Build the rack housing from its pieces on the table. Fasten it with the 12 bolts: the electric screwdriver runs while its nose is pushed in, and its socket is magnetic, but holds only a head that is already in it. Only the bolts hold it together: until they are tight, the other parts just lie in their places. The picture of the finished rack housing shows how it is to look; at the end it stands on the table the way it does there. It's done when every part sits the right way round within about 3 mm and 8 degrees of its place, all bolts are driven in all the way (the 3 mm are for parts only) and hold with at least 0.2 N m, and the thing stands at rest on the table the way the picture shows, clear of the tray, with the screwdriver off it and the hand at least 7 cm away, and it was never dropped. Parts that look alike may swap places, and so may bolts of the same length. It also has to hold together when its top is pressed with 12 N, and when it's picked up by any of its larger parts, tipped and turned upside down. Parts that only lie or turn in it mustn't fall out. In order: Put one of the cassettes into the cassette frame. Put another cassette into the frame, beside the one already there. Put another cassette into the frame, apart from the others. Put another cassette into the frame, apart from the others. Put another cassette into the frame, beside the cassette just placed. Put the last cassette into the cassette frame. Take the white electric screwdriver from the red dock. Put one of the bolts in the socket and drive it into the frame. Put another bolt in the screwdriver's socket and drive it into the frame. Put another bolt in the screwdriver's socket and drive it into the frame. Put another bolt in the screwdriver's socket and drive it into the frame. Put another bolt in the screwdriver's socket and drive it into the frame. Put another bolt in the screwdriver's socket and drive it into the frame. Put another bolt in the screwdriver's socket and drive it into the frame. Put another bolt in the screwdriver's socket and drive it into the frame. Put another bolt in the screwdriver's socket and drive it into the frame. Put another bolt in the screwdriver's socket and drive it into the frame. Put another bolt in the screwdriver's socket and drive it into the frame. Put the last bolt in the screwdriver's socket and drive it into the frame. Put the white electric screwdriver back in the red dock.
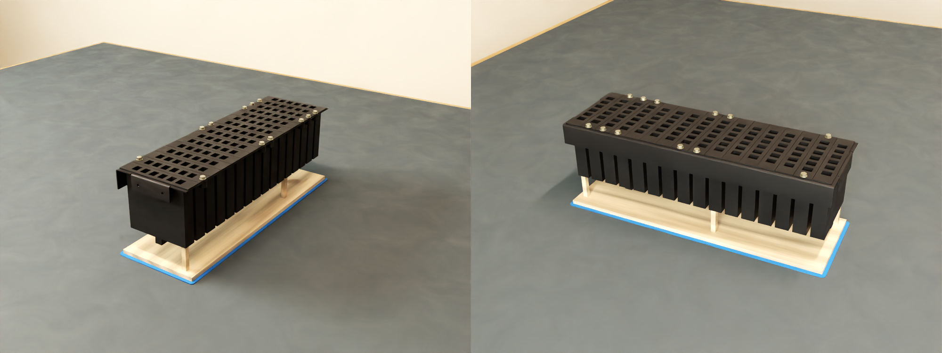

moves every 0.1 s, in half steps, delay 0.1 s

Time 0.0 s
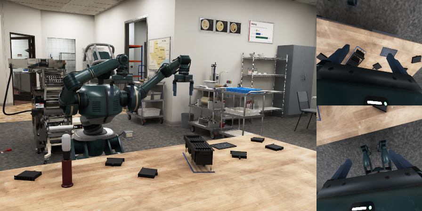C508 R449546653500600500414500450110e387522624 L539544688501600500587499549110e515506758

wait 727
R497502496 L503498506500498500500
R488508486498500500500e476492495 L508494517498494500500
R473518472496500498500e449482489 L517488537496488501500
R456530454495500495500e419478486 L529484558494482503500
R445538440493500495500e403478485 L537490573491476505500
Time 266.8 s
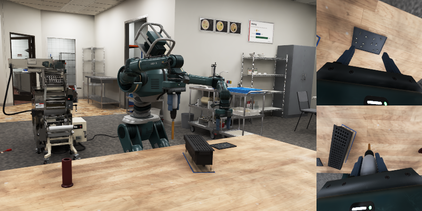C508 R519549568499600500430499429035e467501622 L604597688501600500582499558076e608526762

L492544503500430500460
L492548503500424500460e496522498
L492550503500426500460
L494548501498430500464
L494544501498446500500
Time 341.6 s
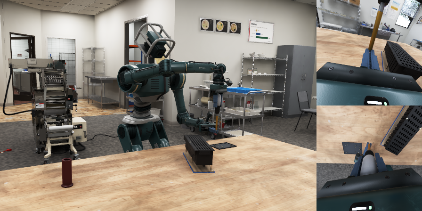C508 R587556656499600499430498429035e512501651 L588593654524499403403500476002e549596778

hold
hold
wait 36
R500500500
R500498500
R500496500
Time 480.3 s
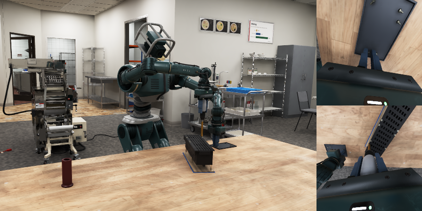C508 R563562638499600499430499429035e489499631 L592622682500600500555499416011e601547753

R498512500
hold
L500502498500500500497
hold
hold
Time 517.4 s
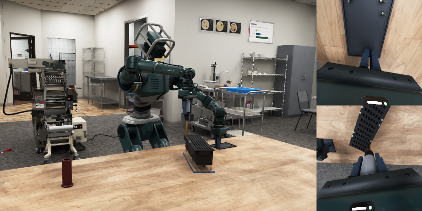C508 R541564637500600499430499429035e468498623 L594623677500600499537499407006e592562752

hold
hold
hold
hold
hold
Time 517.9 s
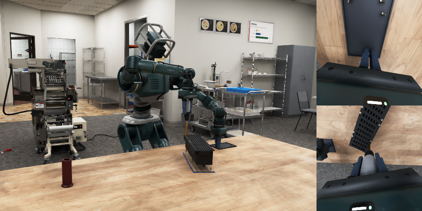C508 R541564637500600499430499429035e468498623 L594623677500600499537499407006e592562752

hold
hold
hold
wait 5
R500506500 L500498500
R500502500 L502496500
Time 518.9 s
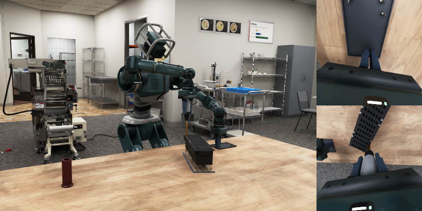C508 R541564637500600499430499429035e468498623 L594623677500600499537499407006e592562752

R500492500 L508494503500498500500
R502482500 L513494506500496500500
R502476500 L513498506
R500476500 L509504505
R500488500 L504506502
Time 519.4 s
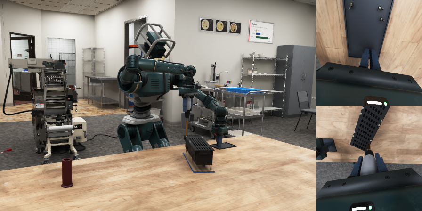C508 R542560636499600499430499429035e468497624 L596622678500600499539499408006e593562753

L502506502500500500505
hold
R500498502
hold
hold
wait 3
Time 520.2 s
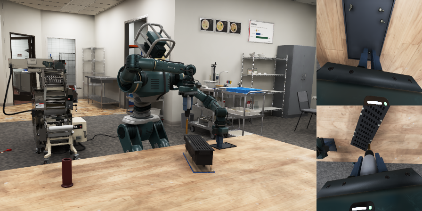C508 R542559637499600499430499429035e468496624 L597623679500600499539499408011e593562753

hold
L498500500
L496498498
L492496497
L490496497
L492498497
L494498497
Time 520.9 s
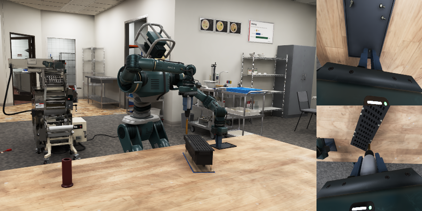C508 R542559637499600499430499429035e468496624 L595622678500600499539499408011e593562753

hold
hold
L500500500
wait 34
L500502500500498500500
hold
L500504500
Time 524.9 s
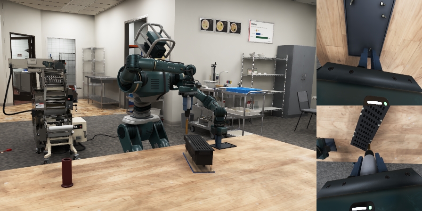C508 R542559637499600499430499429035e468496624 L595622678500600499540499408011e593562752

L500504500
L500504500
hold
hold
L500502500500500500497
hold
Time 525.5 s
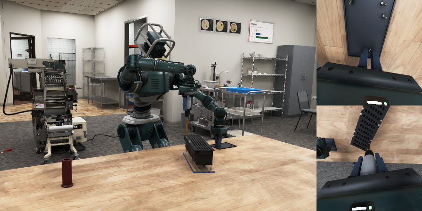C508 R542559637499600499430499429035e468496624 L595623677500600499540499408011e593562752

L500502500500500500497
hold
hold
hold
L500502500500500500497
hold
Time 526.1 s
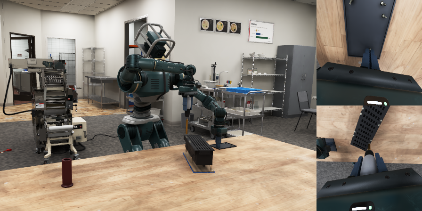C508 R542559637499600499430499429035e468496624 L595623677500600499540499408002e593562752

hold
L500502500500500500507
hold
hold
hold
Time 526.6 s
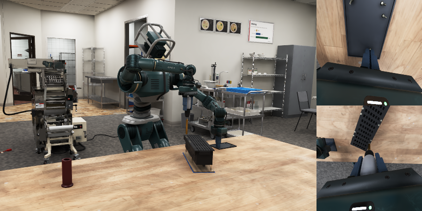C508 R542559637499600499430499429035e468496624 L595623677500600499540499408002e593562752

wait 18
R506496501 L500500500e504494501
R517494506 L498494500
R538490515 L498484498501504496500
R565482525e565488525 L501474496504512486500
R583476531 L499470490508524473500
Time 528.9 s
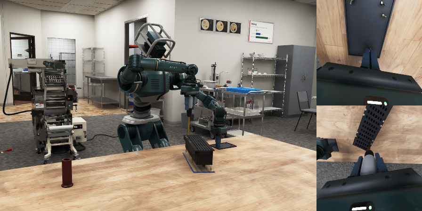C508 R546558638499600499430499429035e473496625 L595621677501600499539499408002e593561752

R590474534 L496468483511536459500
R592476534 L493466479511544449500
R594476534e589498558 L493464475507548446500
R592478534 L492464471501548446500
R586480533 L490464468497548445500
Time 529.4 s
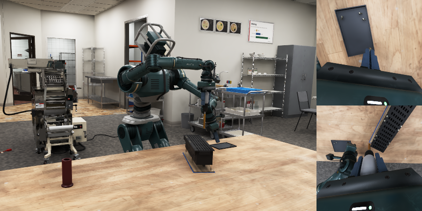C508 R570552647498600499430498429035e496495638 L594612673540592500504498400002e593555744

R575488528 L490464468493546447500
R554500519 L490464468488544450500
R533512510 L486464468484544454500
R516514502 L484462468480544455500
R504514499 L484460468475544456500
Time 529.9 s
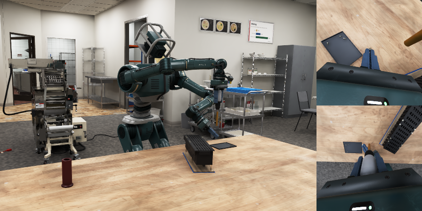C508 R588550655499600499430498429035e513499654 L591603664572561468460499408002e593551740

R500510498 L482462469473542460500
L483468472474536466500
R498500500 L488478480481526475500
L494486487488516486500
L497494492495508493500
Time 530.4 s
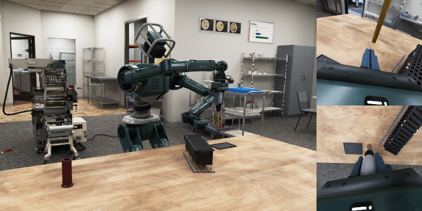C508 R588553654499600499430499429035e514501654 L587594656570525433431500428002e595548741

L501500496
hold
hold
hold
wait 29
R498500502
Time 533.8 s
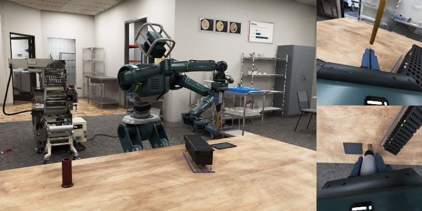C508 R588553654499600499430499429035e514501654 L587593655568521430429501430002e595548741

R496504503
R495506505
R495506505
R496506503
R498504502
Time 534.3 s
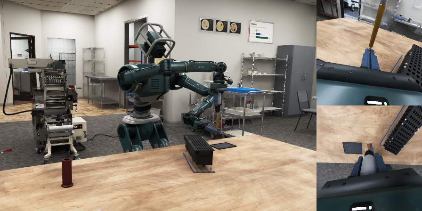C508 R587555655499600499430499429035e513501652 L587593655568521430429501430002e595548741

R500502500
R500504500
R500506500
R498508500e500498500 L500498500
R498510500 L500496500498500500500
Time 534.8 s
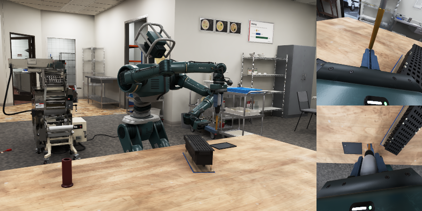C508 R587556655499600499430499429035e512501652 L587593655568522430429501430002e595548741

R498512502 L500494498496500498500
R498512502 L500494498493500495500
R498512502 L500494498489500491500e493502493
L500494498486500486500
R498510502 L500496498484500484500
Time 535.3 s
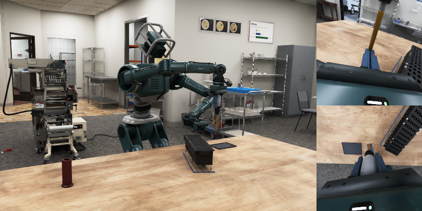C508 R587557655499600499430499429035e512501651 L587593655569515429428500430002e595549741

L502496498484500486500
L502494498485500488500
L502494498489500489500
R500506502
R500506502 L500496500496498498507
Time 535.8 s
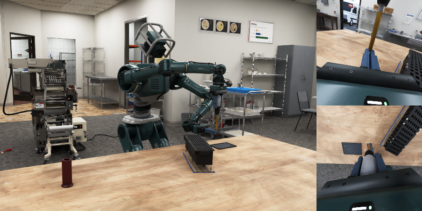C508 R587558655499600499430499429035e512501651 L588593655569500428428500431003e592552739

R500504502
R498500502 L498496500498500498500
R500500502
R500500502
L500498500500500500507
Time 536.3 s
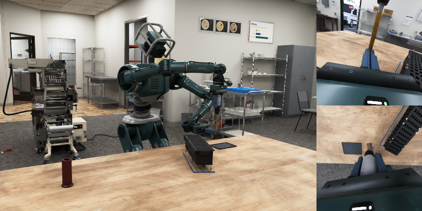C508 R587557655499600499430498429035e512501651 L587593654570499428428500430002e591553739

hold
hold
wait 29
R500500500
R500498500
R500496502
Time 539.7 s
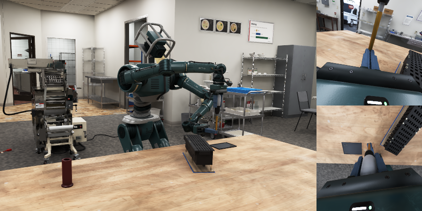C508 R587557655499600499430498429035e512501651 L587593654570499428428500430002e592553739

L500500500500500500514
L500500500500500500507
R500498500
hold
R500496500
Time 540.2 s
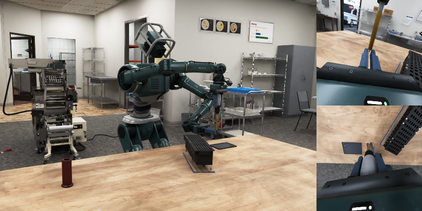C508 R587556655499600499430498429035e512500651 L588593654570499428428500430007e592552739

R500492500
R496484498 L498502502
R489478494 L498504504
R472480486 L497508508503498504504
R451490475 L498512512511496511500
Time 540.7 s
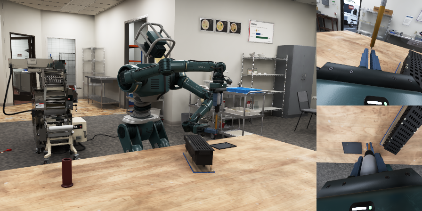C508 R586554655499600499430498429035e511499651 L587593655570499428428500430007e591553739

R432500467e437482443 L504516515521494521500
R422508462 L514518516534490535500e524474515
R426514462 L520520519540486546500
R440518468 L521522523540480550500
R458522480 L521524527540474552500
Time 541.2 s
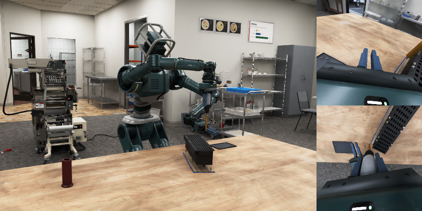C508 R569555646500600499430499429035e494495636 L590598659571533438434499425011e596548743

R481522491 L521522527535470553500
R494518497 L522520529532466552500
R498512500 L522520533527458554500
R500506500 L520518533521452553500
R500504500 L520516531514446548500
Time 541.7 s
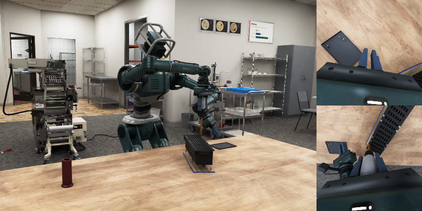C508 R563560643499600499430499429035e489498632 L595603667555580476461498408011e598545745

L524516531508438545500
R500502500 L526516532503432543500e501508508
L526514530497424538500
R500500500 L529512526492420531500
L529514526491416523500
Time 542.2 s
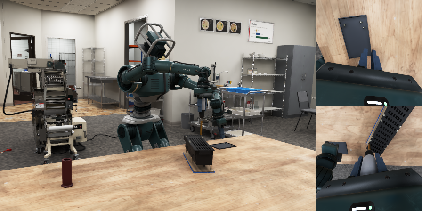C508 R563561643499600499430499429035e489498632 L601607675520598503523498403011e598548747

L531512524490412517500
L533512522491410511500
L534510520491410507500
L534510520494408503500e505508525
L533510522496406501500
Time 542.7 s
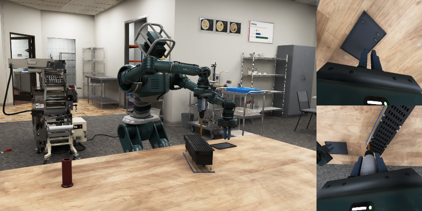C508 R563561643499600499430499429035e489498632 L610610681502600502588499452011e599553754

L531510522496408499500
L530510520498412500500
L524514515500424500500
L517522512500446500500
R500500500 L509522505500468500500
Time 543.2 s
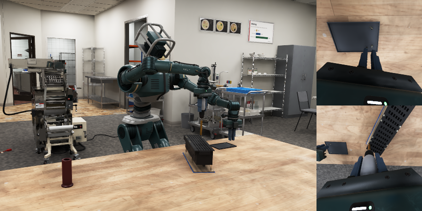C508 R563561643499600499430499429035e489498632 L619614686501600500594499533011e599556759

L506518503
L502512500
R500498500
L498500500
hold
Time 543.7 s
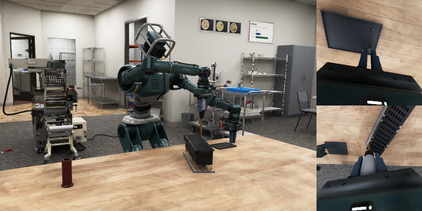C508 R563561643499600499430499429035e489498632 L620618687501600501589499546011e598558759

hold
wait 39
L500502502
R500500500 L498504504
R500502500 L497510508498500500500
R500506502 L494514511
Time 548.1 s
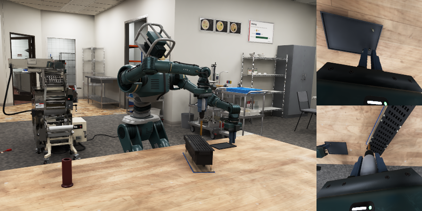C508 R563562643499600499430499429035e489499632 L620618687501600500589499546011e598558759

R500508502 L494514511
R498512500 L497512506
R498514500e500500500 L500512502
L500510500
R498512502 L500506500
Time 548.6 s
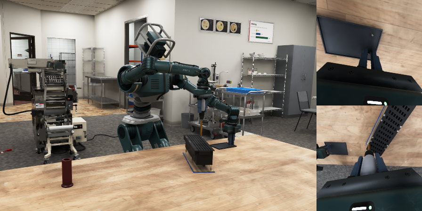C508 R563563643499600499430499429035e489498632 L619622689501600500589499546011e597560762

L500504500
L500504500
hold
R498512500
L500502500500502500497
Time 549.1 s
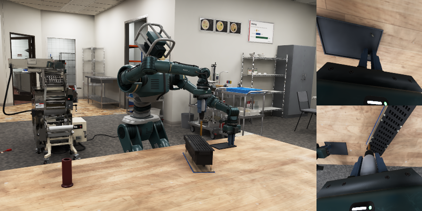C508 R563563643500600499430499429035e489498632 L619623689501600500589499546011e597560762

hold
L500502500500500500497
hold
hold
hold
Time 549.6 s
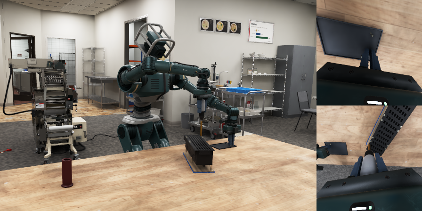C508 R563563643500600499430499429035e489498632 L619623689501600499589499545006e597560762

R500512500
hold
hold
R498512500
hold
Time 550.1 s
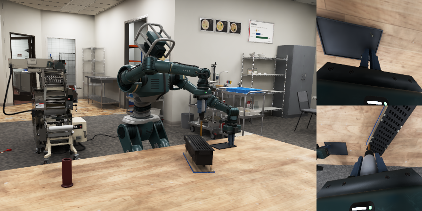C508 R563563643499600499430499429035e489499632 L619623689501600499589499545006e597560762

hold
hold
R498512500
hold
hold
